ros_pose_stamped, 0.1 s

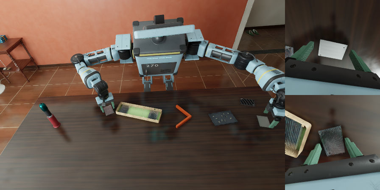R 389 -384 19, 0 0 -100, 42 -91 0, 68. L 546 638 36, 0 0 -100, 97 -24 0, 104. Base. Camera 1164 -58 887, -72 -6 -69, -1 100 -8
right_pose: {position: {x: 0.3886, y: -0.3839, z: 0.0187}, orientation: {x: -0.977, y: -0.215, z: 0.000, w: 0.001}}
right_gripper: {position: 0.0682}
left_pose: {position: {x: 0.5456, y: 0.6380, z: 0.0364}, orientation: {x: 0.786, y: 0.618, z: -0.001, w: 0.002}}
left_gripper: {position: 0.1036}
base: {forward: 0.0000, left: 0.0000, turn_left: 0.000}

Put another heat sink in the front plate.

right_pose: {position: {x: 0.3892, y: -0.3849, z: 0.0154}, orientation: {x: -0.977, y: -0.215, z: 0.000, w: 0.001}}
left_pose: {position: {x: 0.5459, y: 0.6379, z: 0.0361}, orientation: {x: 0.786, y: 0.619, z: -0.002, w: 0.002}}
base: {forward: 0.0000, left: 0.0001, turn_left: 0.000}
